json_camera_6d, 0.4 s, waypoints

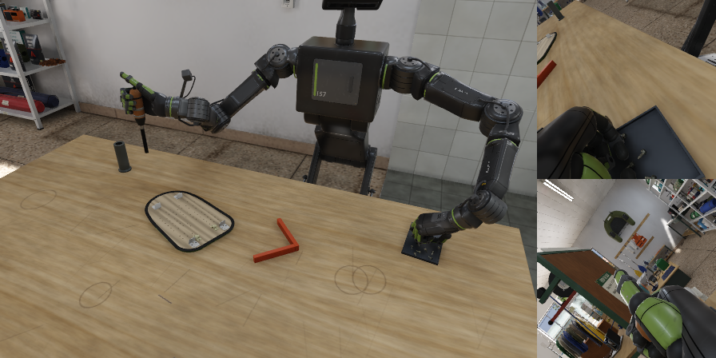R -420 -217 1026, -78 25 -57, -61 -51 61, 0, tips 66 95 80, 21 43 79, 5 37 74, -11 39 75, -30 52 78. L 454 179 1068, 8 76 64, 87 26 -41, 3, tips 18 -34 106, 18 -60 108, 6 -44 74, -10 -40 66, -21 -39 59. Base. Camera 728, 0 -84 -54
{"right": {"position": [-0.420, -0.217, 1.026], "rotation": [0.142, -0.821, -0.554, -0.607, -0.514, 0.606], "gripper": 0.000, "thumb": [0.066, 0.095, 0.080], "index": [0.021, 0.043, 0.079], "middle": [0.005, 0.037, 0.074], "ring": [-0.011, 0.039, 0.075], "little": [-0.030, 0.052, 0.078]}, "left": {"position": [0.454, 0.179, 1.068], "rotation": [0.480, -0.593, 0.646, 0.874, 0.259, -0.412], "gripper": 0.003, "thumb": [0.018, -0.034, 0.106], "index": [0.018, -0.060, 0.108], "middle": [0.006, -0.044, 0.074], "ring": [-0.010, -0.040, 0.066], "little": [-0.021, -0.039, 0.059]}, "base": [0.000, 0.000, 0.000]}

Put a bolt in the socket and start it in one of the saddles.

{"right": {"position": [-0.420, -0.217, 1.026], "rotation": [0.139, -0.818, -0.558, -0.608, -0.515, 0.605], "gripper": 0.000, "thumb": [0.064, 0.095, 0.081], "index": [0.022, 0.043, 0.076], "middle": [0.005, 0.038, 0.070], "ring": [-0.011, 0.040, 0.073], "little": [-0.029, 0.052, 0.077]}, "left": {"position": [0.453, 0.184, 1.072], "rotation": [0.481, -0.592, 0.647, 0.874, 0.259, -0.412], "gripper": 0.003, "thumb": [0.018, -0.035, 0.107], "index": [0.018, -0.060, 0.108], "middle": [0.006, -0.044, 0.074], "ring": [-0.010, -0.040, 0.066], "little": [-0.021, -0.039, 0.059]}, "base": [0.000, 0.000, 0.000]}
